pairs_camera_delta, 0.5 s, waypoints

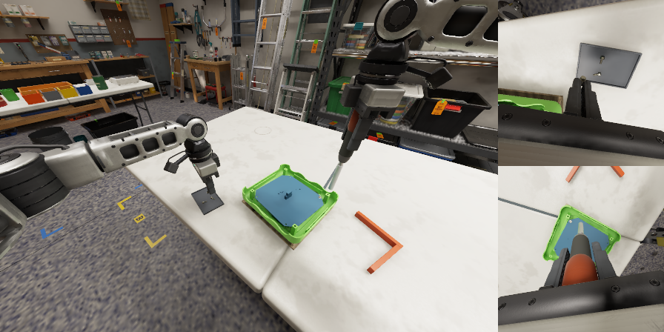R 231 -59 377, 0 78 62, -15 61 -77, 35. L -122 74 534, 11 82 56, -51 -44 74, 3. Base. Head -6 38. Camera 469, 0 -79 -62

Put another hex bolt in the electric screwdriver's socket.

R: position x=-10 y=+7 z=-94 rotation rx=-0.3 ry=+0.0 rz=+0.0 grip=-34 | L: position x=+82 y=+8 z=-35 rotation rx=-16.7 ry=-16.0 rz=-28.1 grip=+1 | base forward=+0 left=+0 turn_left=+0.0 | head pan=-0.1 tilt=+0.0
